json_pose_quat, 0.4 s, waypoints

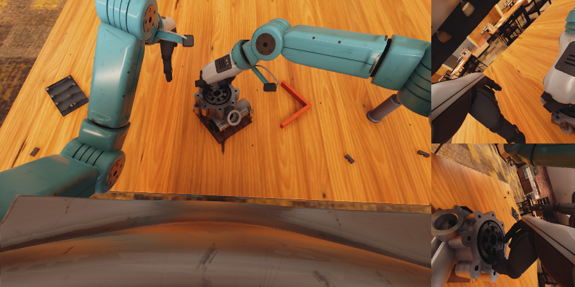R 518 25 112, 35 11 -93, -23 97 3, 10, tips 17 30 107, 18 64 108, 7 44 74. L 529 133 195, 0 1 -100, -100 0 0, 71, tips 15 12 123, 15 -106 124, 6 -43 74. Base. Head 3 66. Camera 122 3 592, 40 2 -92, 4 -100 0
{"right": {"position": [0.518, 0.025, 0.112], "rotation": [0.184, -0.111, 0.976, 0.038], "gripper": 0.010, "thumb": [0.017, 0.030, 0.107], "index": [0.018, 0.064, 0.108], "middle": [0.007, 0.044, 0.074]}, "left": {"position": [0.529, 0.133, 0.195], "rotation": [0.002, -0.708, 0.706, 0.002], "gripper": 0.071, "thumb": [0.015, 0.012, 0.123], "index": [0.015, -0.106, 0.124], "middle": [0.006, -0.043, 0.074]}, "base": [0.000, 0.000, 0.000], "head": [0.044, 1.159]}

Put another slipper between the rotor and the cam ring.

{"right": {"position": [0.518, 0.023, 0.130], "rotation": [0.186, -0.110, 0.975, 0.038], "gripper": 0.009, "thumb": [0.017, 0.029, 0.107], "middle": [0.006, 0.044, 0.073]}, "left": {"position": [0.516, 0.159, 0.186], "rotation": [-0.013, -0.731, 0.682, -0.013], "gripper": 0.044, "thumb": [0.015, -0.009, 0.115], "index": [0.015, -0.089, 0.122]}}
